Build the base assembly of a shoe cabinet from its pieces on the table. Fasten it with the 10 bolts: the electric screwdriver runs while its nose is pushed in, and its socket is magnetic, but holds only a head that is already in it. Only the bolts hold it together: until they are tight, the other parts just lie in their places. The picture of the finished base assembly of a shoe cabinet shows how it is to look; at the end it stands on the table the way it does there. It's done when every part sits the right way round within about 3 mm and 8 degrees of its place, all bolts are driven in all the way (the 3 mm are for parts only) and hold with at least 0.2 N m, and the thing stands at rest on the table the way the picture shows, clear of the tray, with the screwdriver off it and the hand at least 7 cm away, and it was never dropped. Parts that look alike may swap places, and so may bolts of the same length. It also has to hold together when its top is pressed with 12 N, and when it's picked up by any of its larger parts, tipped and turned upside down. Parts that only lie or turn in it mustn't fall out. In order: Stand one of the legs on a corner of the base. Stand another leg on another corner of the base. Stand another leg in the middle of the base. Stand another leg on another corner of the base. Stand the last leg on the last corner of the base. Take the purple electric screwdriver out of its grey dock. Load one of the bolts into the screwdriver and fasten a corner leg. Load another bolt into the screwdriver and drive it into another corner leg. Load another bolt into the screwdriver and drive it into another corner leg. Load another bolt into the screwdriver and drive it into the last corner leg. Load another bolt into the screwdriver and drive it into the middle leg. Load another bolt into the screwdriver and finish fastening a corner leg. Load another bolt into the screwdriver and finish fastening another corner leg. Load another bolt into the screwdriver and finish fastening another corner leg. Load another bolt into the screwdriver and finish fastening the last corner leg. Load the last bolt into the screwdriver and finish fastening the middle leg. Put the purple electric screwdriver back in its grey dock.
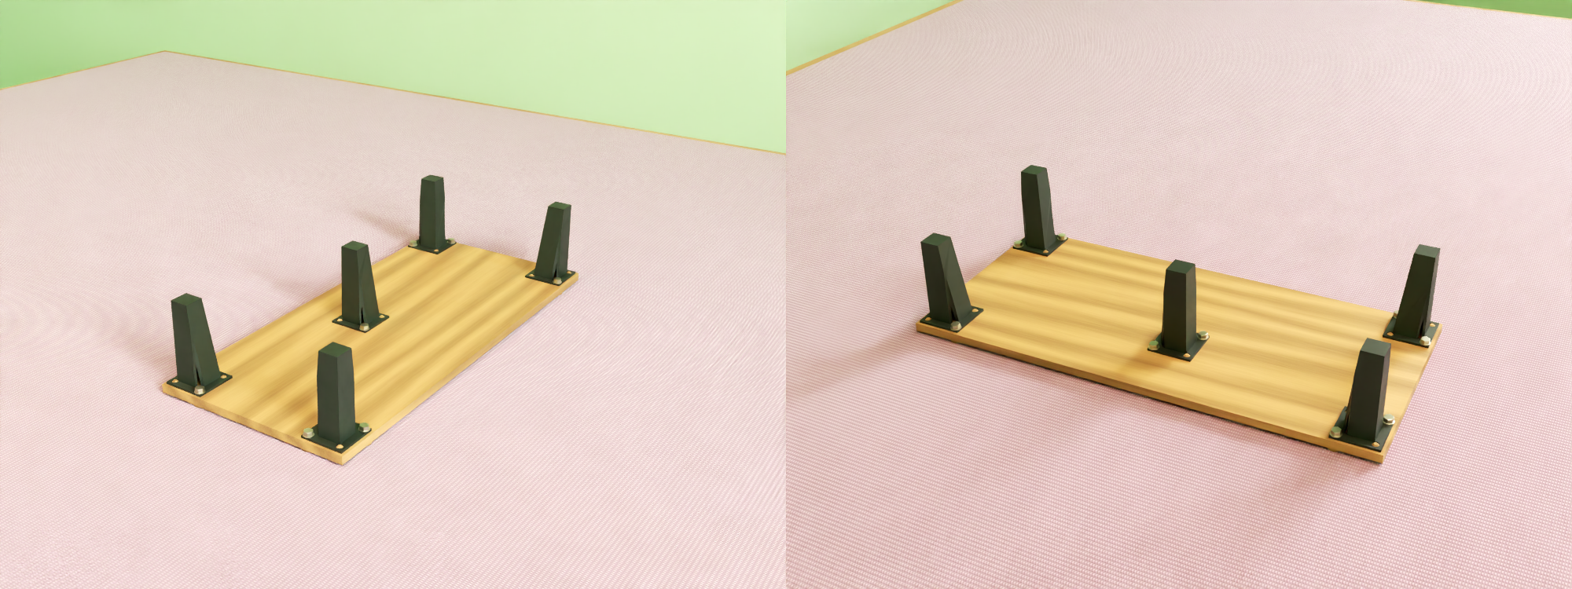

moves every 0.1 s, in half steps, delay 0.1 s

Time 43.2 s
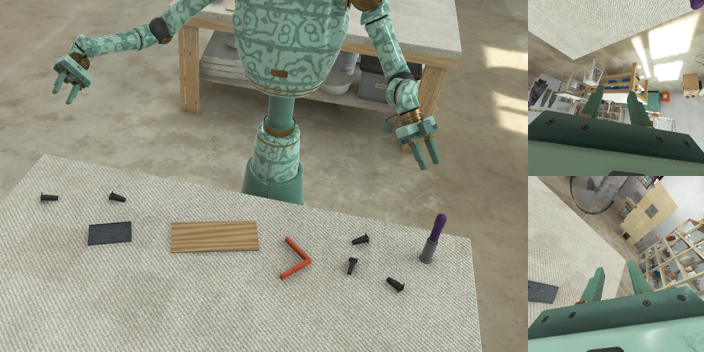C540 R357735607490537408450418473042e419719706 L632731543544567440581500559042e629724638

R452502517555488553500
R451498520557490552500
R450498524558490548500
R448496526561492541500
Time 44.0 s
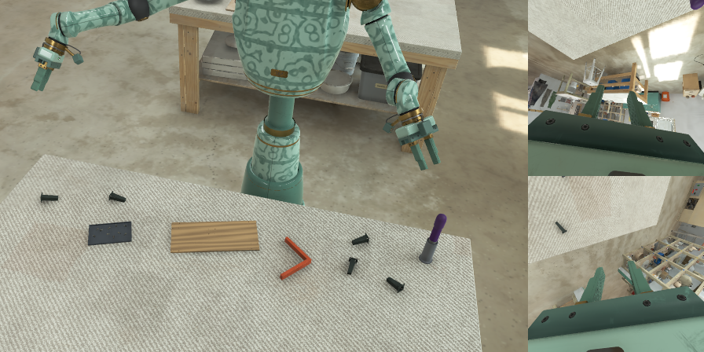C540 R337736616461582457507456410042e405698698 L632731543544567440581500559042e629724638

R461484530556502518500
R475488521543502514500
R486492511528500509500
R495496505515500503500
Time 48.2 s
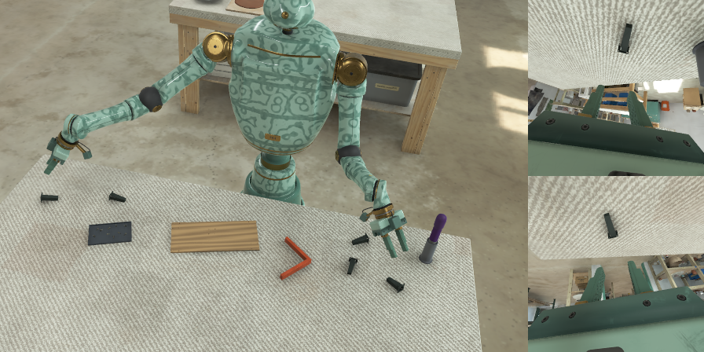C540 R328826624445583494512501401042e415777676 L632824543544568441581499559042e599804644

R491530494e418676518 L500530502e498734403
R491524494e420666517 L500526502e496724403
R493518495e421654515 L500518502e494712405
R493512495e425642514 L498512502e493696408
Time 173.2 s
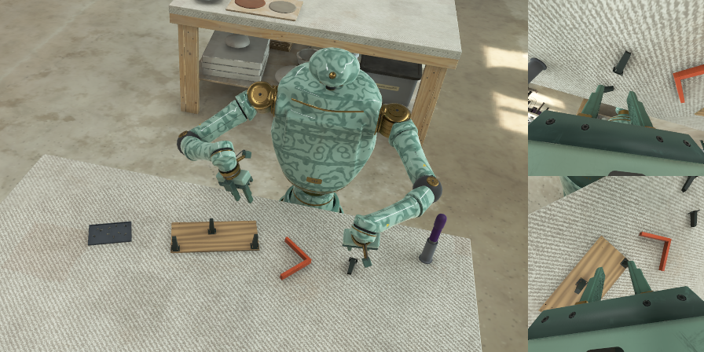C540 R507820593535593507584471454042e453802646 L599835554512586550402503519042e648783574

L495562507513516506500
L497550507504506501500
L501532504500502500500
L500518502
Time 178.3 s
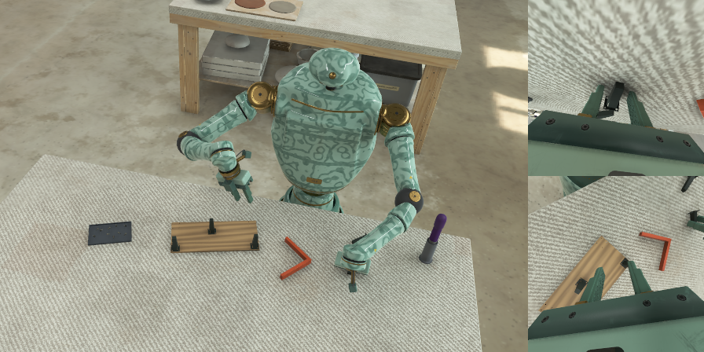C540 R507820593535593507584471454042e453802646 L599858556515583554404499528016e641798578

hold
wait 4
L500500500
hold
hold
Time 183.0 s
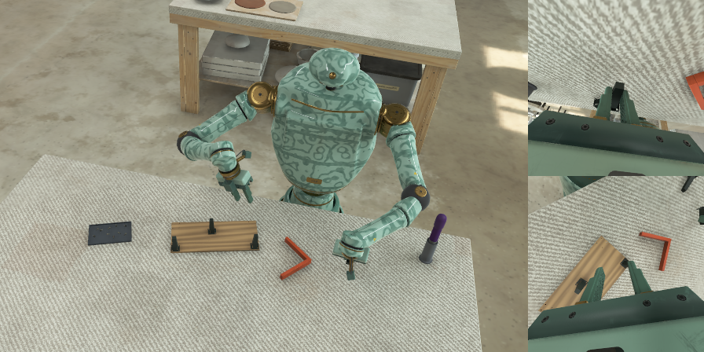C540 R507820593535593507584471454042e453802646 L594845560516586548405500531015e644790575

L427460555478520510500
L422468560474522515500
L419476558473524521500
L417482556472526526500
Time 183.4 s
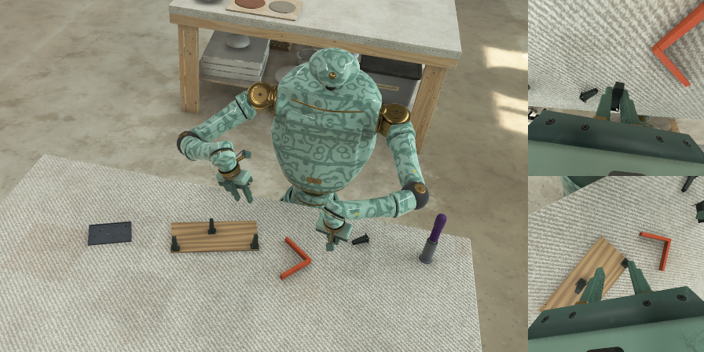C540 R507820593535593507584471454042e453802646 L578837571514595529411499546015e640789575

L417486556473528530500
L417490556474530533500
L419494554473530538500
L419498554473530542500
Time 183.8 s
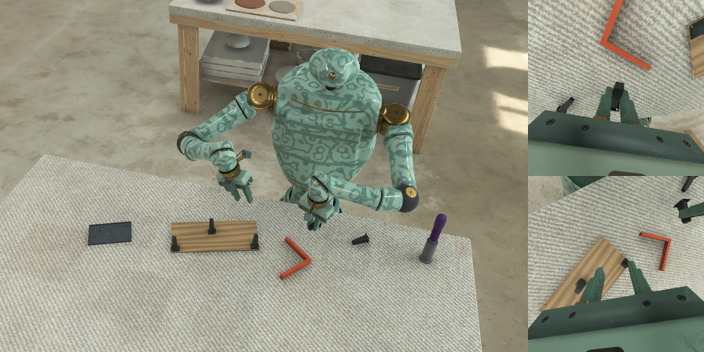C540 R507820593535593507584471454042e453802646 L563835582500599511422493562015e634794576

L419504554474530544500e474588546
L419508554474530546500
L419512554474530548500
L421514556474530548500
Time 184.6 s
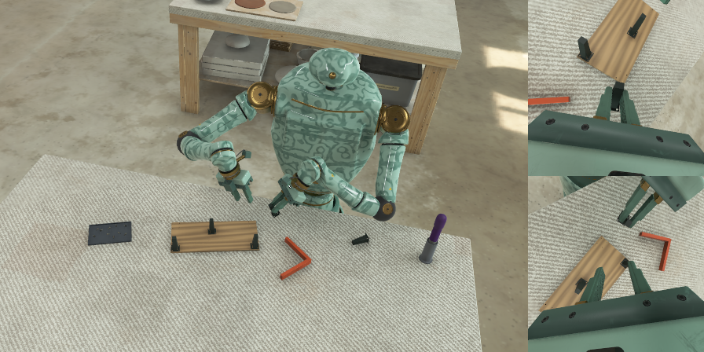C540 R507820593535593507584471454042e453802646 L527840606433574489469486594015e630830603

L438524550476524547500
L447522545480520543500
L462518534484514532500
L476514523488510521500
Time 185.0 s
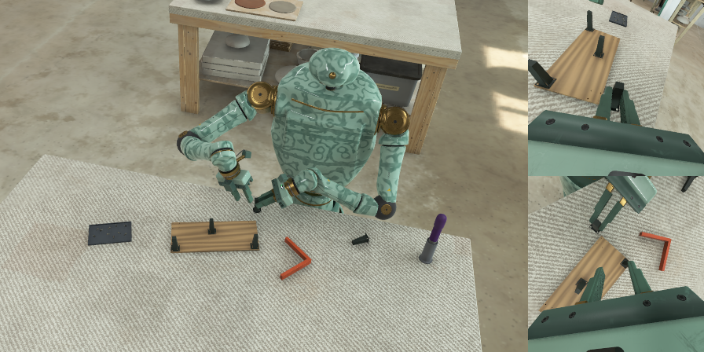C540 R507820593535593507584471454042e453802646 L514844616412546491487495599015e632835611

L490510510494506509500
L497506505
hold
hold
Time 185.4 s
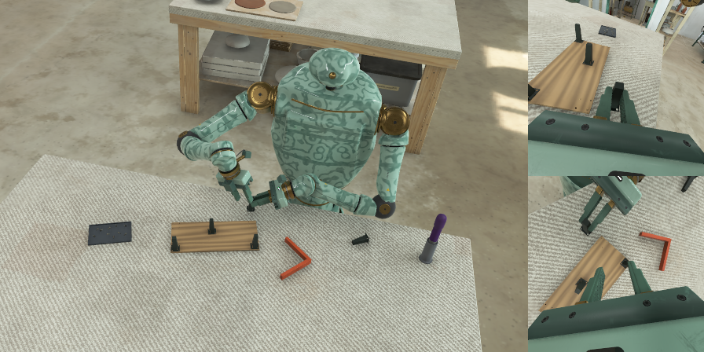C540 R507820593535593507584471454042e453802646 L512845618409540492491498600015e632836611

hold
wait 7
L502500500
L501500494
L501502486
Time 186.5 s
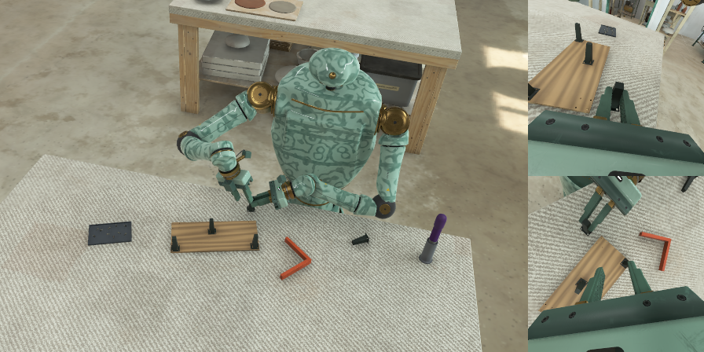C540 R507820593535593507584471454042e453802646 L512846618409540492491498600015e632835611

L503504473498500502500
L505504462
L506504454
L506506456498500500500e510484478
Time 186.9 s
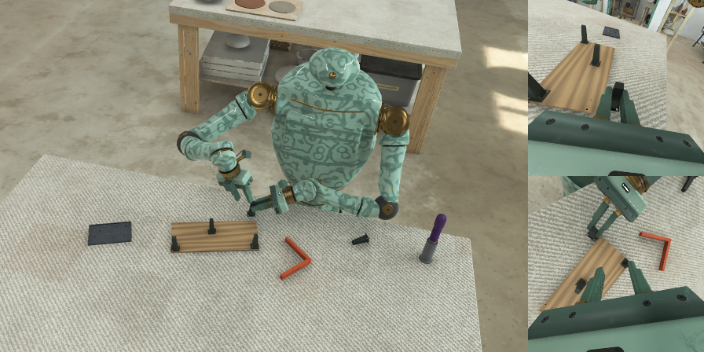C540 R507820593535593507584471454042e453802646 L512847610408539492491499600015e634833606

L505510462
L503508475
L502510487
L501510496498500500500
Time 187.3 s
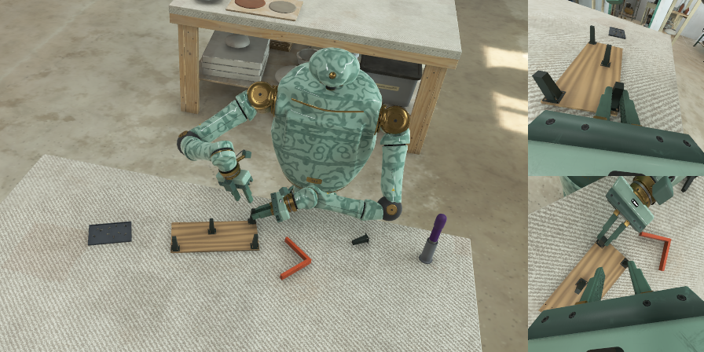C540 R507820593535593507584471454042e453802646 L513849604408539492491499600015e636831604

L500510500
L500508502
L500506502
L500504500
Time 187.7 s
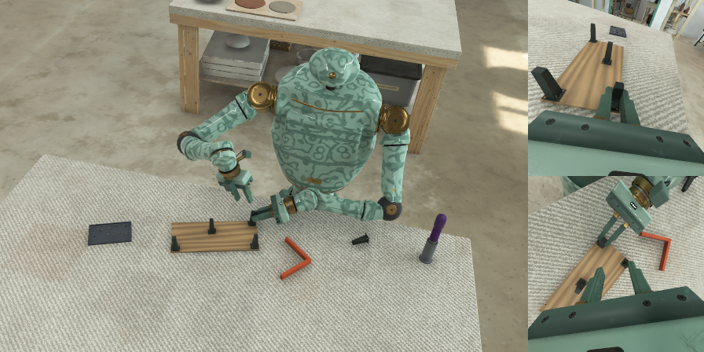C540 R507820593535593507584471454042e453802646 L513850604408538491491500600015e636831604

L500504500
hold
L500504500
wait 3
L500504500502500500519
L500502500
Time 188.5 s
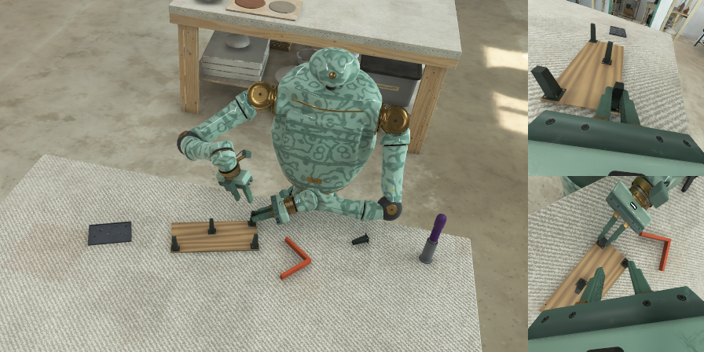C540 R507820593535593507584471454042e453802646 L513851604408538491491500600015e636831604

L498498500500500500518
L502494502
L507492503
L515482503
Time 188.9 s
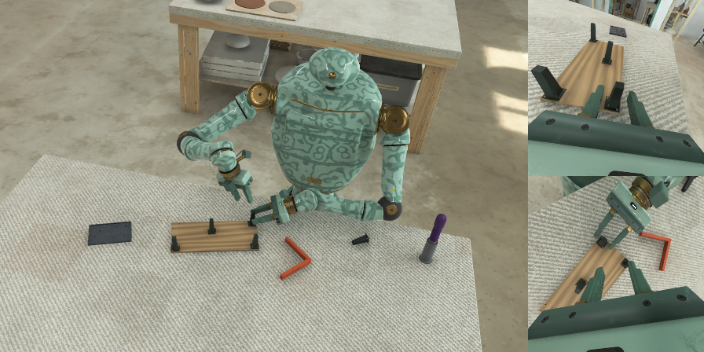C540 R507820593535593507584471454042e453802646 L514850604408538492491500600042e636831604

L521472502
L523462502
L525460501
L519466503e515492491
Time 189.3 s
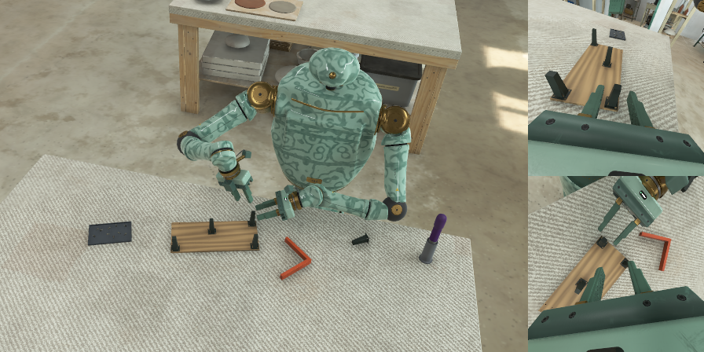C540 R507820593535593507584471454042e453802646 L518844605408538491491500600042e640830602

L511478502
L502488502
hold
hold
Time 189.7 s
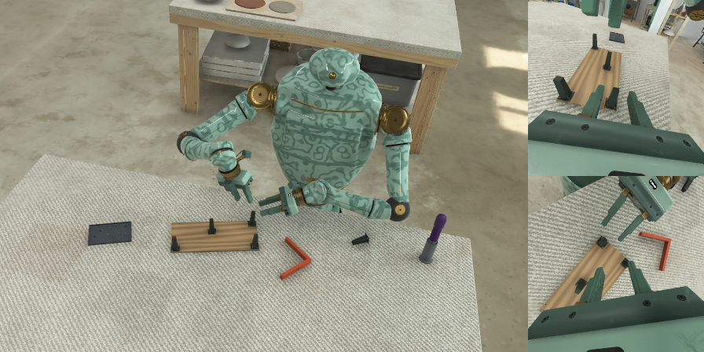C540 R507820593535593507584471454042e453802646 L520840605408538492491500600042e642828601

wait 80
L502498502
L508492499501498504500
L515484495504494509500
R502498500 L531472490508488519500
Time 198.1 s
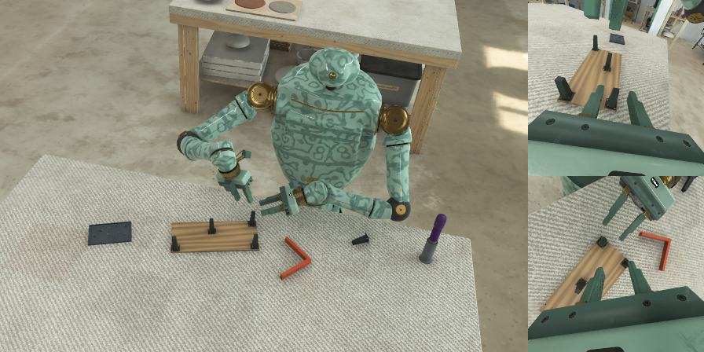C540 R507820593535593507584471454042e453802646 L521839604407536490489498599042e644829602

R506500499 L546458487509484529500
R518504499495498505500e501496494 L560446483511482539500
R534512498489498508500 L571438476512482544500
R556518494484496511500 L579432477510484545500
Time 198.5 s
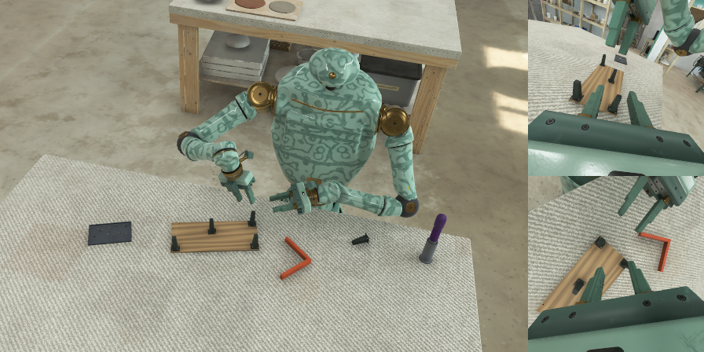C540 R510821593533594503585472456042e453803645 L534828600403512481479486597042e658834616

R573524490478492514500 L581430479506490544500
R589526487474488515500e555544457 L585430476502496542500
R599526487470486514500 L591434475501502536500
R604524489468482512500e578554461 L593438476497508529500
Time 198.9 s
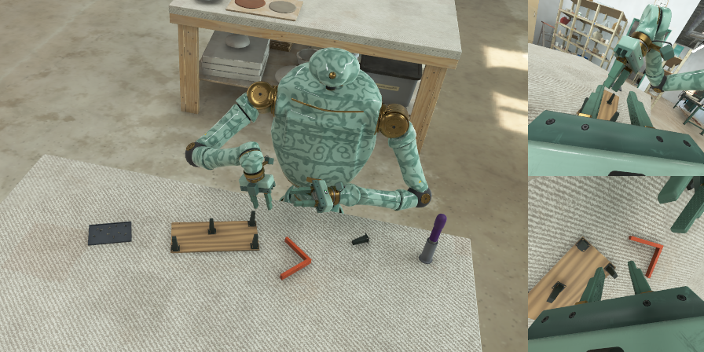C540 R526827590524597491590474466042e461808639 L549815596404488477480477595042e669834626

R604520492467480508500 L591440477496514523500
R606518492466474504500e595564484 L592442479496518513500
R604516492466470502500 L590448481496522503500e586394461
R604514492465466500500 L588454481499524494500
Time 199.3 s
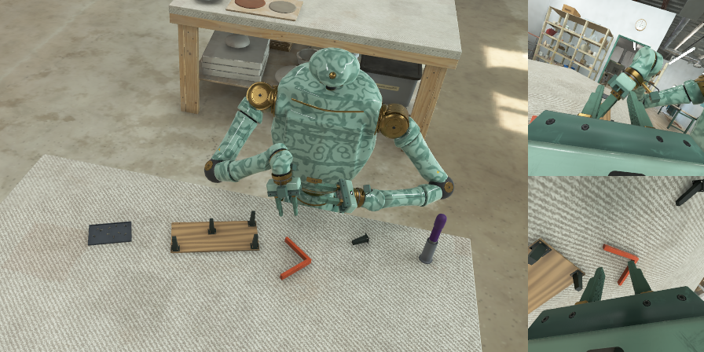C540 R551832588522592469596474491042e484824632 L571802591403476490496477597042e691815623

R602512493467462496500 L586458482501524484500
R600510493468456492500 L588462483503522473500
R599508498468450490500 L590466483506520466500
R598504500467444488500 L592470479511516459500
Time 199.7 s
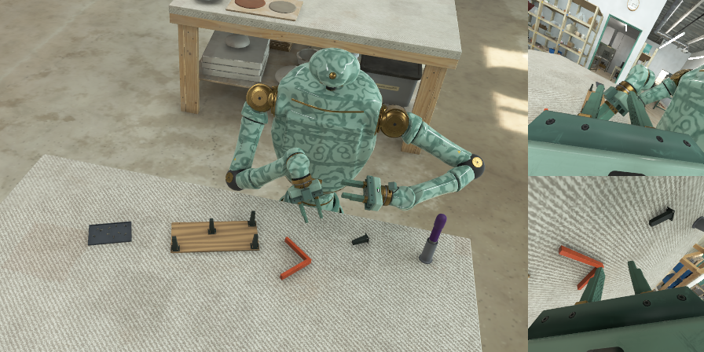C540 R570834587536584459593472523042e498833637 L588795587400491504506475597042e703791620

R592504501469440488500 L589476475515510452500
R584502500473436487500 L589480473519504448500
R575500500475432486500 L587484475522498445500
R565502502475430488500e500486478 L585488476524490443500
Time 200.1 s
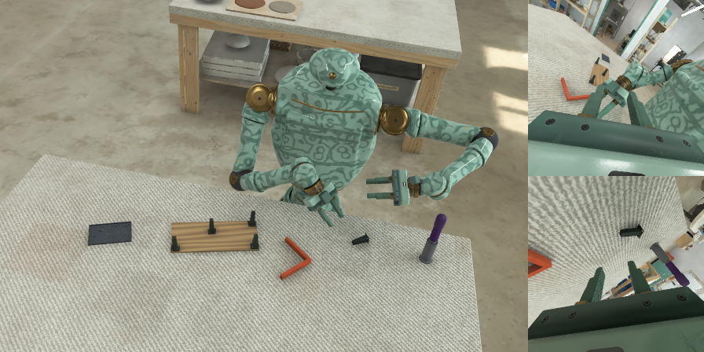C540 R589835587560571464570474566042e502835638 L607790582404525511501462593042e709767627

R558504503476428492500 L583490474524482443500
R549506503479428496500e514474457 L581492477524476445500
R545508502478426500500 L581496477526470446500
R537510503478428502500 L581494477525464448500e499484504
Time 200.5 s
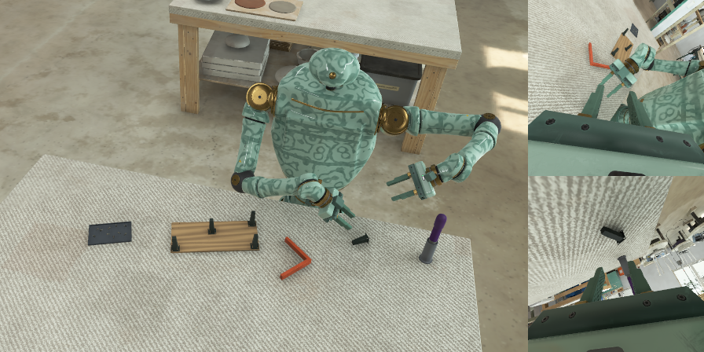C540 R603836588576565494518488598042e505828628 L627788577423563506465451580042e710756634

R531514502479432506500e542462451 L579490475525460448500
R525522501481444508500 L571492478522460455500e496492491
R516534501487460507500 L561498480518462464500
R511538502493476503500 L544496488511472473500
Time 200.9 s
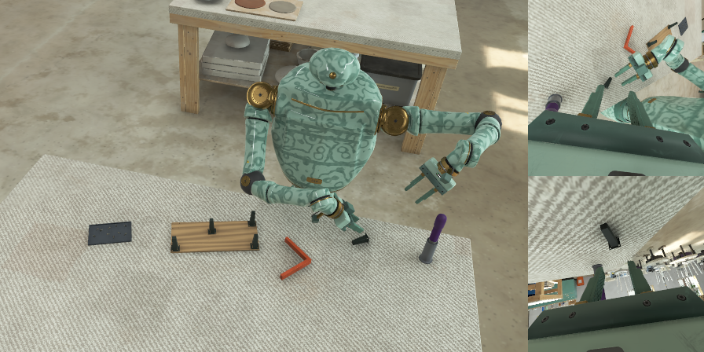C540 R608842588571569516477501597042e513822620 L642787572446584499430456557042e710754634

R505540505494490503500 L528496495507484482500
R503534504 L514498499502492491500
R500522500500500500500
R500510502
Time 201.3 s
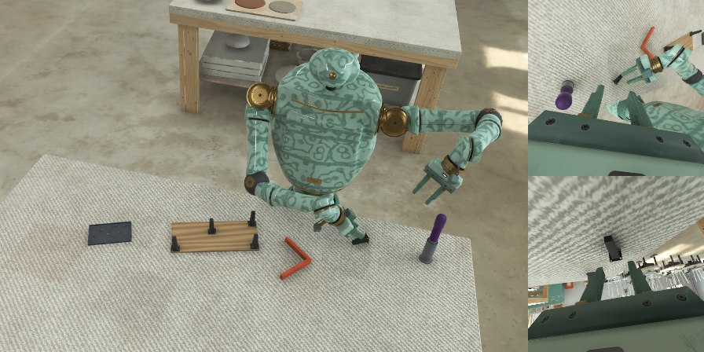C540 R609849589569570518472503596042e516824621 L645786571453588497423461550042e709752633

hold
R500500500
hold
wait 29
R500504500
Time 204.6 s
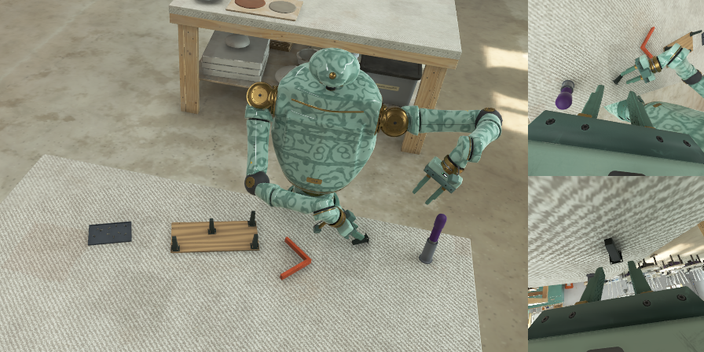C540 R609849589569570518472503596042e516824621 L645786571453588497423461550042e709752633

R502512500
R506520501
R508526500
R506530501
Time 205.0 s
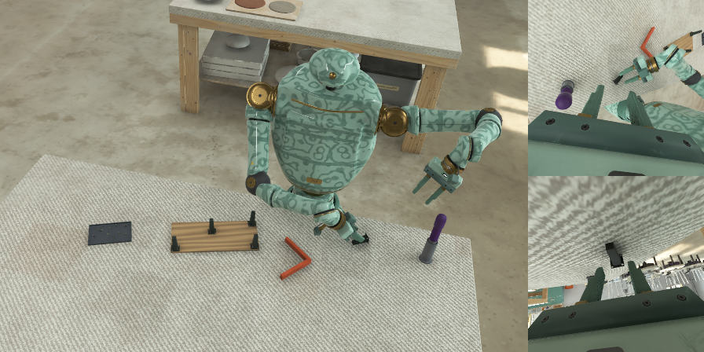C540 R610852589569570518472503596042e517825622 L645786571453588497423461550042e709752633

R504530501
R504526501
R502518502
R500512502
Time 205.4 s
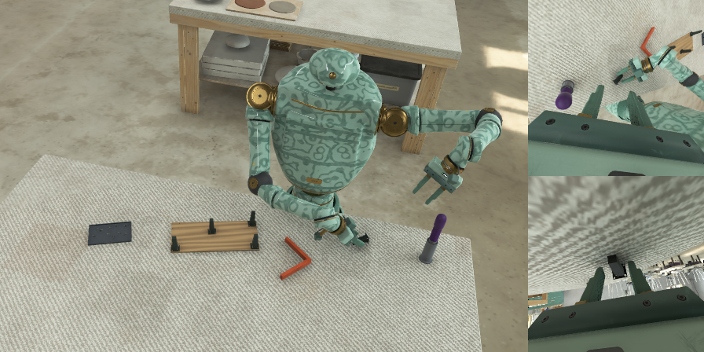C540 R611859589569570518472503596042e519826624 L645786571453588497423461550042e709752633

R500506502
hold
R500500500
R500500500500500500460
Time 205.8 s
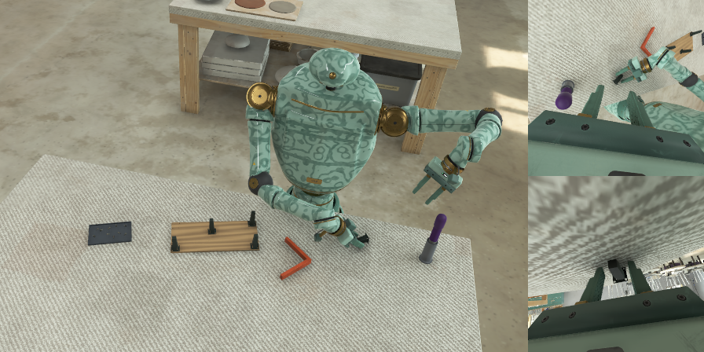C540 R611860589569570518472503596042e519827624 L645786571453588497423461550042e709752633

R500498500500500500460
R500498500500500500463
hold
hold
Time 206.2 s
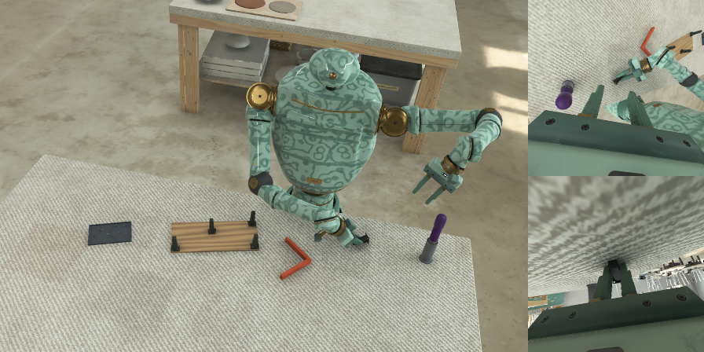C540 R611860589569570518472503596015e519827624 L645786571453588497423461550042e709752633

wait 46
R500492502
R498482500
R494466501
R488454502504502501500
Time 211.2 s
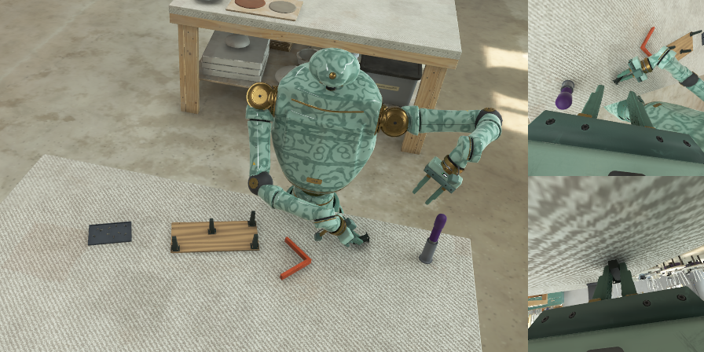C540 R611857589569570518472503596015e518826623 L645786571453588497423461550042e709752633

R469448510511506506500
R448450516520508508500
R425454522529514511500
R408462528534518516500
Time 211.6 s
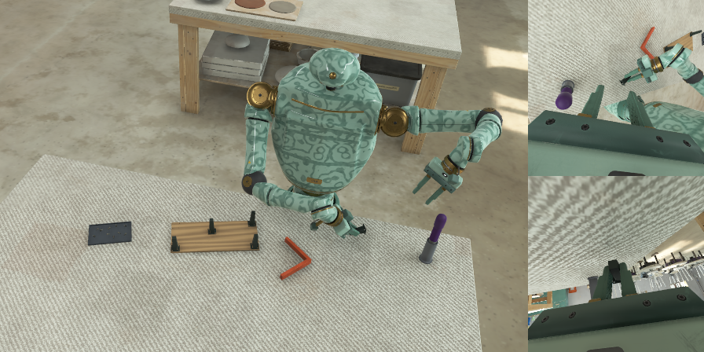C540 R602847591567571521478492597015e507822620 L645786571453588497423461550042e709752633

R396468532534518518500e411476501
R392472533532518520500
R391474529531520523500
R393474526529520525500
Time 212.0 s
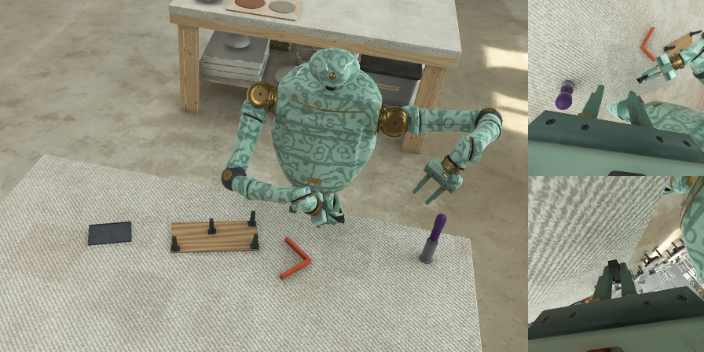C540 R580839598561574528496468595015e487816621 L645786571453588497423461550042e709752633

R391476527525518526500
R387478527523518526500e415448524
R387480527521518527500
R389482525520518529500
